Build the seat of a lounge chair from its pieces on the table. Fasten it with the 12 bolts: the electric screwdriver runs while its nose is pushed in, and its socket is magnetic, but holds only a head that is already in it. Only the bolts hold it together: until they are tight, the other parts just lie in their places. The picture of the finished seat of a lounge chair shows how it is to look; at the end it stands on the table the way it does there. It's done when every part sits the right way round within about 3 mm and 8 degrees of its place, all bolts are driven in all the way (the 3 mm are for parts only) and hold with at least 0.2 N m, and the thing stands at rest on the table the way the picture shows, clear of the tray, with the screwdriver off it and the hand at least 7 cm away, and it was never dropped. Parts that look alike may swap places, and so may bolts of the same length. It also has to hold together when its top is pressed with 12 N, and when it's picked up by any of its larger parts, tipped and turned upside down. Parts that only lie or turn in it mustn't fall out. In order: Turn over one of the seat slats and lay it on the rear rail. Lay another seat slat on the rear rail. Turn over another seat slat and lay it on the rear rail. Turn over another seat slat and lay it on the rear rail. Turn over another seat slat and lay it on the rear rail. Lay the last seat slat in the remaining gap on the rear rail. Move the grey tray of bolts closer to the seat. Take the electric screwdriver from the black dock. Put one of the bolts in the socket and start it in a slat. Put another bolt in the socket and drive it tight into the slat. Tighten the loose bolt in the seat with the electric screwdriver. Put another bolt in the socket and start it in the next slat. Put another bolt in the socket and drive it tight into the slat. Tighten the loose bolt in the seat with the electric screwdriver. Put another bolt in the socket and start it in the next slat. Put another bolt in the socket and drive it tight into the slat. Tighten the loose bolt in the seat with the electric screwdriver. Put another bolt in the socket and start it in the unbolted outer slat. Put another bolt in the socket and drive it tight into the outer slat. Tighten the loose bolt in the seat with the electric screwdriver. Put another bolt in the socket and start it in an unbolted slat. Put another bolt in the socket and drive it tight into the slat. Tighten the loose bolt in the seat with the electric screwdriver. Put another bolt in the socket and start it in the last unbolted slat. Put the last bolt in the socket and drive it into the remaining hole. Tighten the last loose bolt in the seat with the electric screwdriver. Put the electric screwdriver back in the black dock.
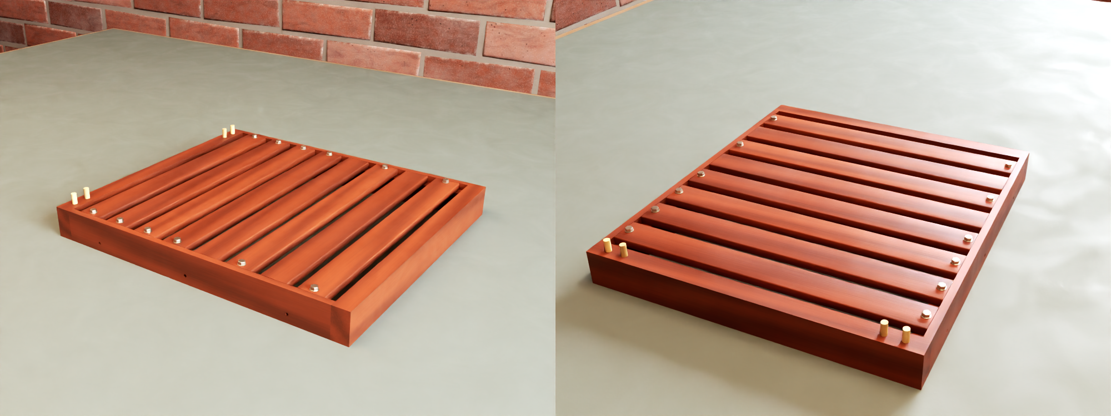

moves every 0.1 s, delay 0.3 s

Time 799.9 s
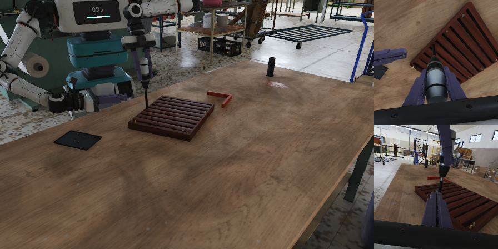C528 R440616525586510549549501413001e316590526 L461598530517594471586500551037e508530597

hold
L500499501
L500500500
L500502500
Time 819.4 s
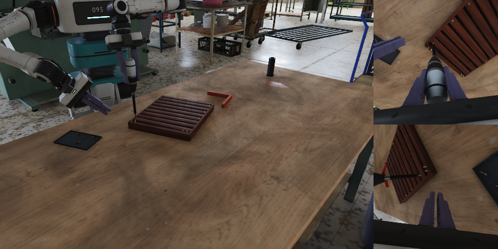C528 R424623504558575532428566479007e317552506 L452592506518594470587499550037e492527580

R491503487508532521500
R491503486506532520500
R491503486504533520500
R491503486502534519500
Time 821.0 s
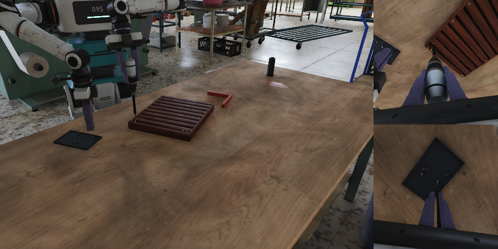C528 R412632485499600500481500598007e347532503 L452592506518594470587499550037e492527580

hold
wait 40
R499501500500500498500 L499500501
R498502500501500494500 L499501503
R496502500502500490500 L498503504
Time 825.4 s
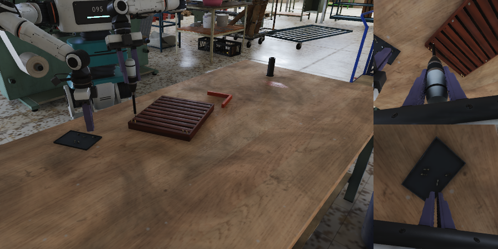C528 R412632485499600500481500598007e347532503 L452592506518594470587499550037e492527580

R495503499503499485500 L498504504
R494503499504499482500 L499504503
R493504500504499481500 L500504502
R494504500503499483500 L500504500
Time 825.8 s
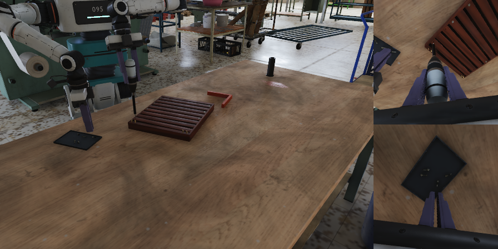C528 R411633484508600501481500598007e341533503 L452593507518594470587499550037e492527581

R495505499503499487500 L500503499
R497506499502500491500
R498508500 L499499499
R499507501 L499499499
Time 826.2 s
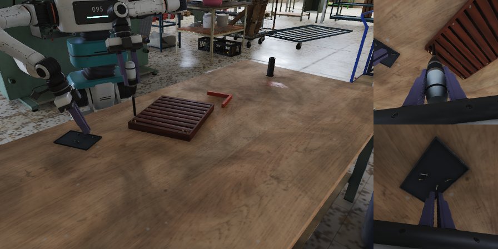C528 R408634484533594507479500598007e322539504 L451595508518594470587499550037e493528581

R500505500500500500493
R500503500
L500500500
L500501500
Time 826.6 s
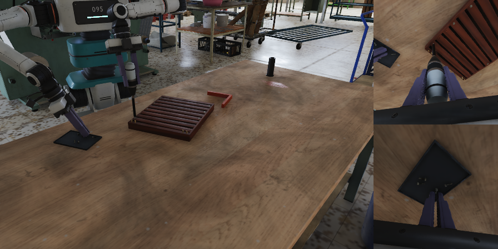C528 R407637484541591509479500598007e318543505 L451596507518594471586499550037e492529580

L500502500
hold
L500500500
hold
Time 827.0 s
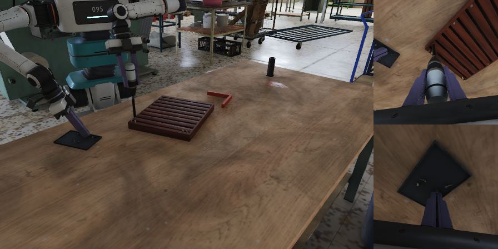C528 R407638484541591509479500598001e318543505 L451596507518594470587499550037e492529580

hold
hold
hold
hold
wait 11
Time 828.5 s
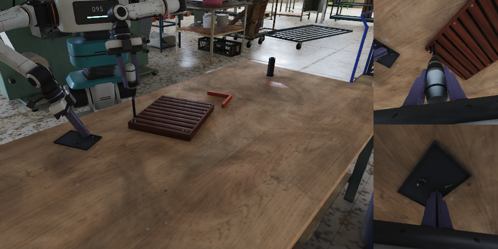C528 R407638484541591509479500598001e318543505 L451597507518594470587500550037e492529580

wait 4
R500500499 L500500500
R499499497 L500502500
R499499497 L500504500
R499500496 L500506500
L500506500
R500501499500500500515 L500506500
R501501499500500500506
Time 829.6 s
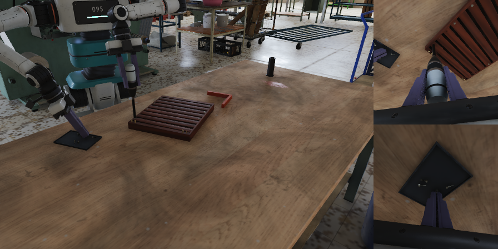C528 R407638483541591509479500598001e318543505 L451597507518594470586500550037e492529580

hold
R500500500
hold
R500500500499500503500
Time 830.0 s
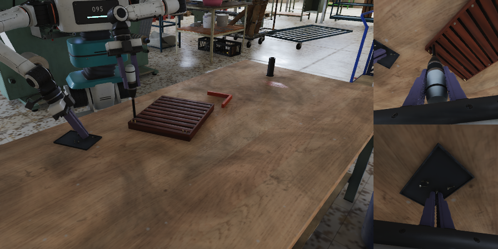C528 R407638482541591509479500598005e319544505 L451598507518594470586499550037e492530580

R501500500499500506500
R501501500498499510500
R500502500497500515500
R499502499496500517500
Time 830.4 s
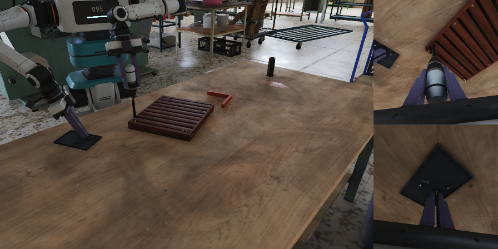C528 R407638482539592508479500598005e319543505 L451598507518594470586499550037e492530580

R499502499496500517500e538486497
R499502499497500516500 Le500502500
R499501499497500515500e534494500
R500501500498500510500 L500502500
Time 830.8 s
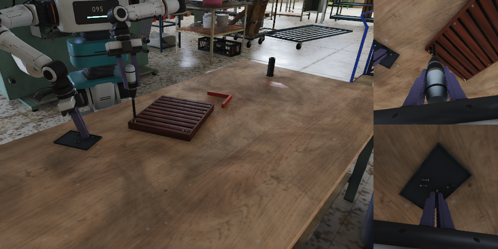C528 R407639482518598504478500598005e330539503 L451598507518594470586499550037e492530580

R498502500 L500502500
R497500498 L500500500
R497500499 L500499500
R498501500 L500499500
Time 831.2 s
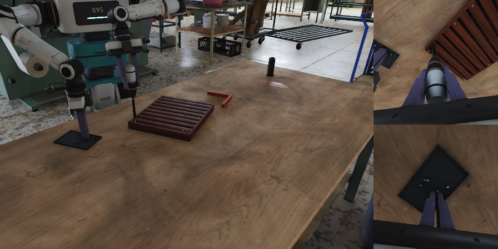C528 R407639483500600500479500598005e344535503 L451598507518594470586499550037e492530580

R498501499
hold
hold
R500500500500500500495
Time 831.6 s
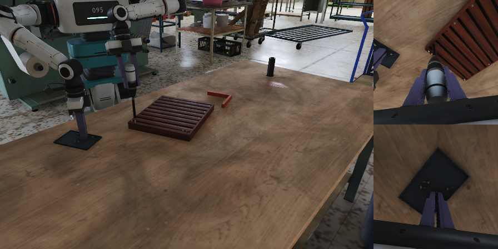C528 R405640482500600500478500598005e343535503 L451597507518594470587499550037e492530580

hold
hold
hold
hold
hold
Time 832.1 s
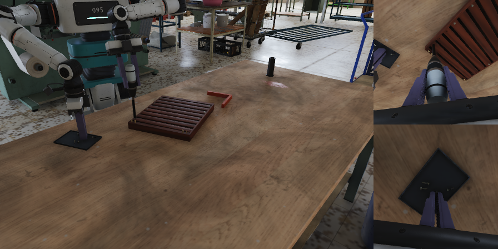C528 R405640482500600500478500598002e343535503 L451597507518594470587499550037e492530580

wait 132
R500497500 L500500501499500500500
R500494501500499500500 L500500502
R501491502500497499500 L500500502498500500500
R503489503501493497500 L500500503497500500500
R505488505502487495500 L500500505496500500500
R506489508503481493500 L500500506495500500500
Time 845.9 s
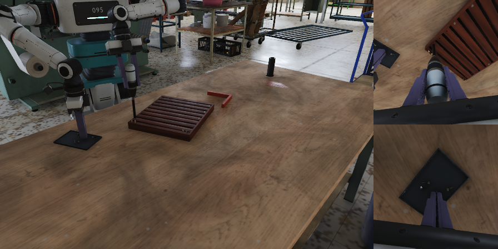C528 R405638482500600500478500598001e343535503 L451597507518594469587500550037e492530581

R508491511503475489500 L499500508493500499500
R509494513502471487500 L499501509492500499500
R510495514501468485500 L499501510492500499500
R511496514500467484500 L499501510491500499500
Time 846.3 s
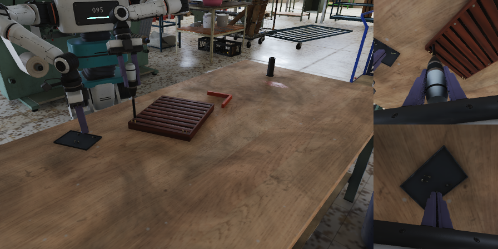C528 R407633484507600503460500592001e338533503 L451597509518591464587503550037e495530583

R511496514499467483500 L499502510491500499500
R511495514497468481500 L500502510491500499500
R511495514495469480500 L500502510491499499500
R511494514494469480500 L500502510491499499500
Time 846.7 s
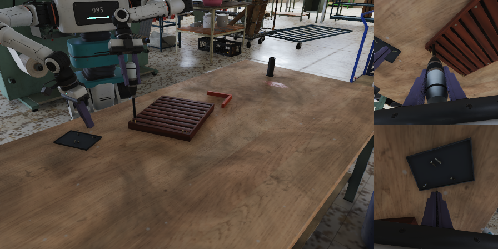C528 R411631489522597511427509568001e329538503 L450597513519586454587507549037e500530587

R510494514492470480500 L500501508493500499500
R510494514491471479500 L500499506495500500500
R510494514490472477500 L499497506496500500500
R510494514488474476500 L499495506497500499500
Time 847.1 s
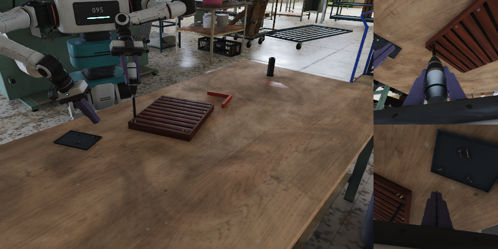C528 R416629496543588523410538521001e320545505 L450598519521578440587514548037e503532590

R510494514487475476500 L499494505
R510493514486476476500e492517507 L499492503
R509493513484477475500 L499489502501500500500
R509493513483479474500 L498487502503500500500
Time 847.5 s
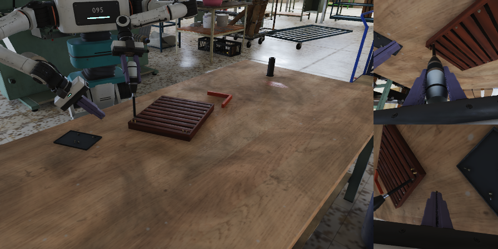C528 R420626502559575532428566478001e314553508 L450598521521573435587516547037e504533592

R509493514482480474500 L497485502504500501500
R509493513482482473500 L496484501506500501500
R509493514481483473500 L496481501508499500500
R509493514480485472500 L495480501509500500500
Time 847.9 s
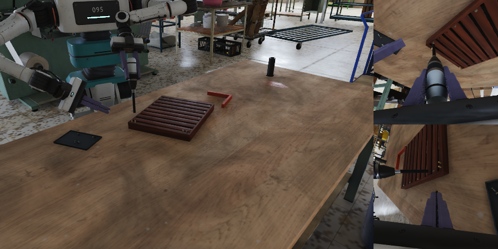C528 R424623508571558539470576443001e311562511 L449594523521575437587515547037e504530592

R509492513479487472500 L494480501510500501500
R509492513479489472500 L494480502510500501500
R509493514479491473500 L494482502510500501500
R510494513481493475500 L494485502509500501500
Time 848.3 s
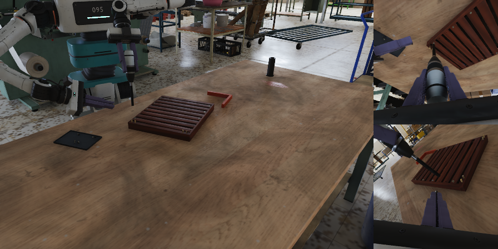C528 R428620514581539545516559421001e310573516 L447586523521582446587510549037e502524591

R512495513484494479500 L495487501508500501500
R514496513488496484500 L495488501507500501500
R514499511492498490500 L496491501506500501500
R512500509495499495500 L497494501504500500500
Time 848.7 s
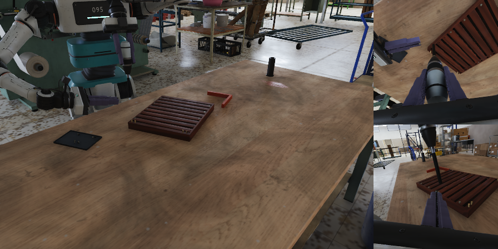C528 R432617520586519548544520413001e311584522 L445579524519590460586504550037e498519588

R509500505498500498500 L498496500502500500500
R506500503 L499497500501500500500
L500499500501500500500
L500500500
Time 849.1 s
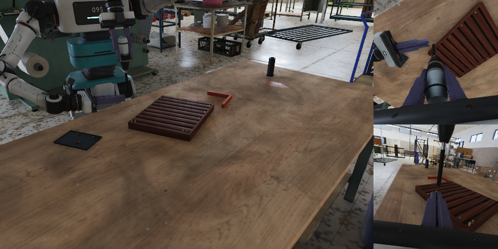C528 R438616524586510550550501413001e316590525 L443575524518593469586500550037e494517586

hold
hold
hold
hold
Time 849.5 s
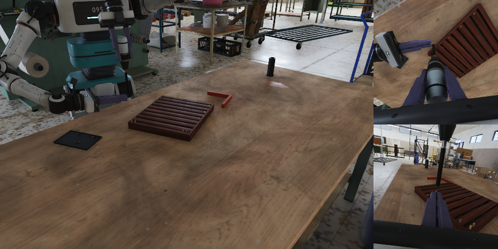C528 R440616525586510550550500413001e317590525 L443575524518594470586500550037e494517585

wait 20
L499499500
L497500500
L496502499
L495503498
L496503497
L497504499
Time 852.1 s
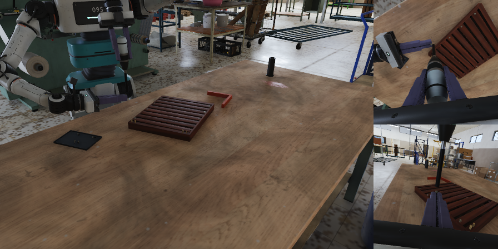C528 R440616525586510550550500413001e317590525 L442575524518594470587500550037e493517585

L499505500
L500505501
R500498501 L500506500
L500507500
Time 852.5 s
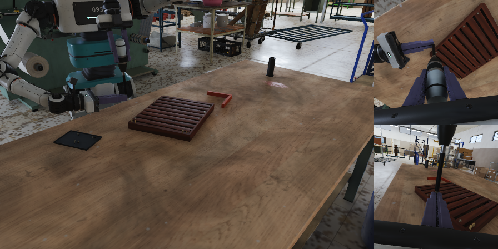C528 R440616525586510550550500413001e317590525 L441578523518594470586500550037e492518584

L500507500
hold
L500504501
L500502501
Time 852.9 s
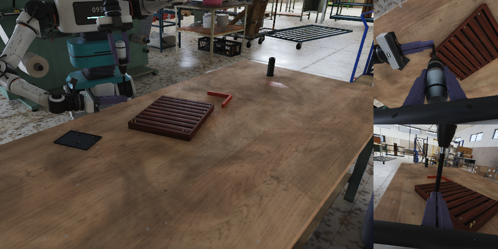C528 R440617525586512549549501413001e316590525 L440579523517594470586500550037e492519583

L500500500
L500498500
L500498500
R500498500
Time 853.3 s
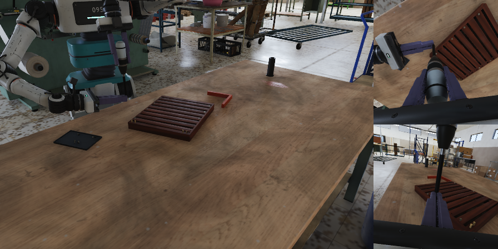C528 R440617525586511549550500413001e316590525 L441579523518594470586500550037e492519583

hold
hold
hold
hold
hold
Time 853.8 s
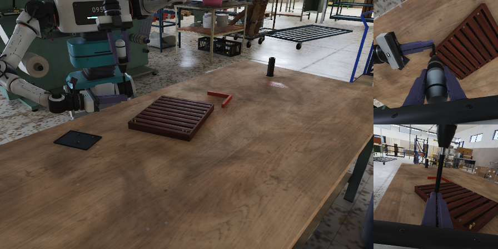C528 R440616525586511549550500413001e316590525 L441578523518594470586500550037e492518583

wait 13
R500499500500500499520
hold
hold
hold
hold
hold
L500497500
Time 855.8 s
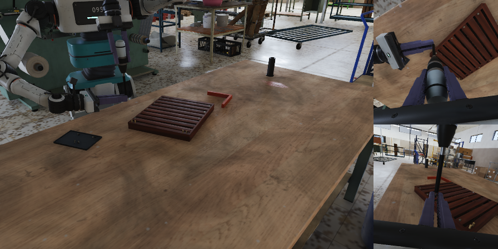C528 R440616525586510549550500413018e317590525 L441579523518594470586500550037e492518583

R497501499 L500495500
R493501497500500501500 L501493500e499494502
R489501494501500504500e492490495 L503492498
R486501491503501508489 L508491495
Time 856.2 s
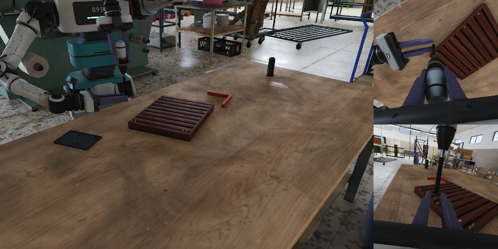C528 R440616525586510549550500413021e317590525 L441579523518594470586500550037e492519583

R484502489505502513500 L516492490
R483504488506503517500 L524495486
R483505487508505522500 L532500481
R483507487509507526500 L538503477
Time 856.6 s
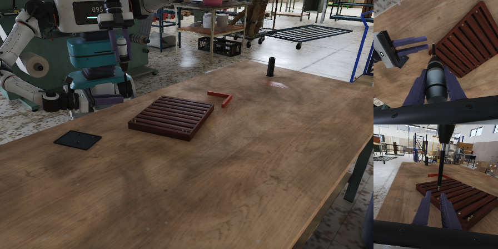C528 R435616522586516549548507413021e313586524 L443576522518594470587500550037e493517584

R484507487508508527500 L541505475
R484507487508510526500 L542506475
R483507487508512526500 L543507474
R482507487507513526500 L543507475
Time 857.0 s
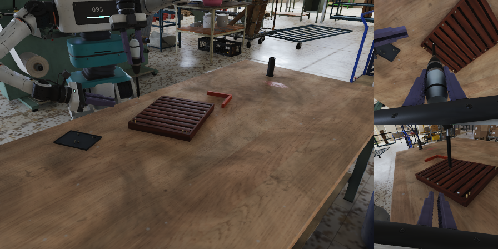C528 R427619516580539545534532411010e308575518 L458576513517594471587500550037e497519587

R482506487506514526500 L543506474
R483506487506515525500 L542506474
R482506486505516524500 L541506474
R482505486503517524500 L541506474
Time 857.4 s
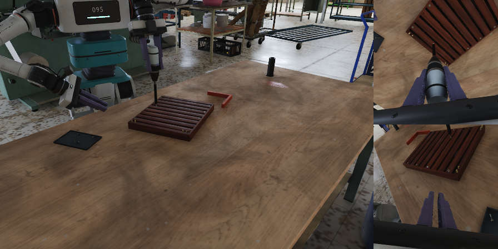C528 R421622511569561538506547412010e306563513 L474580503517594471587500550037e499524588

R482505486502519523500 L540506475
R481505486501520523500 L536507477
R481504486499520522500 L529510481
R482503486498521521500 L522511485
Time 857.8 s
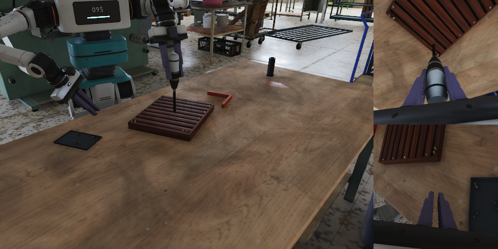C528 R412624504548584526463547420010e309554510 L496584491517594471586500550037e497527585

R481504486497522520500e516485493 L514511491
R481504487495521519500 L506509495
R483505488495519517500 L501506498
R486508490495516513500 L500503499500500500500
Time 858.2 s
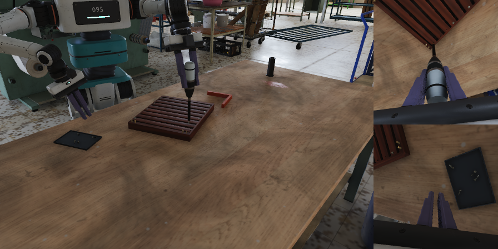C528 R404626499528595515431530434010e314548507 L507588484517594471587500550037e490531578

R490510492496512510500
R493509496497508507500
R497508498499504503500
R499506499
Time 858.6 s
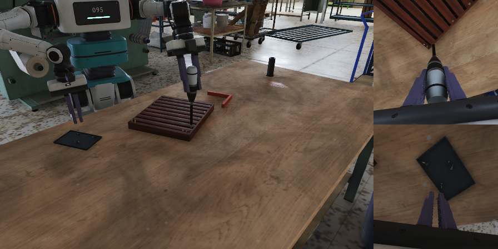C528 R397629493505600502409505458010e321544504 L509592483517594470586500550037e489534577

R499503500500500500500
hold
hold
R500500500
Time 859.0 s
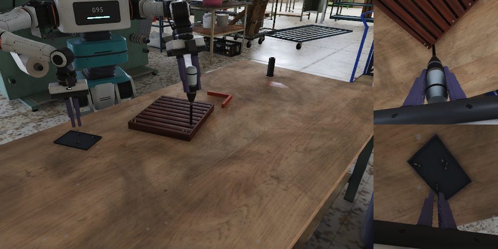C528 R395632492500600500407500463010e324545504 L509592483517594470587500550037e489534577

hold
hold
hold
hold
hold
hold
hold
hold
L500499500
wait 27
R500500500500500500504 L499499500
L498501501
L498504501
L499505501
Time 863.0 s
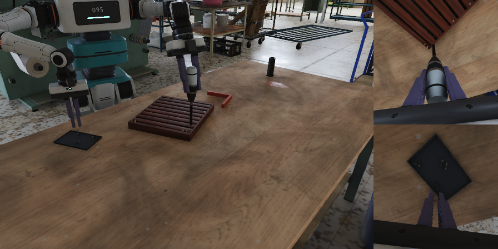C528 R395632492500600500407500463010e324545504 L509592483517594470587500550037e488534577

R500500499502500501500 L500505501
R500502498507501503500 L500505501
R501503497511501504500 L500504501
R502503495514501505500 L500503501
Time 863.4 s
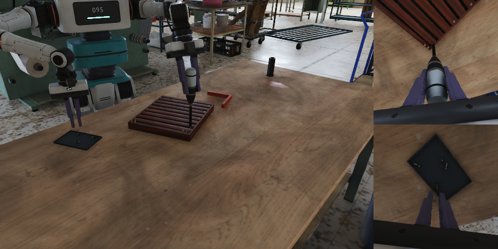C528 R395632492500600500407500463014e324545504 L508594483517594470587500550037e489534577

R502504495515501506500 L500504501
R501504495516500506500 L501504502
R501503495515500506500
R502505496512501505500
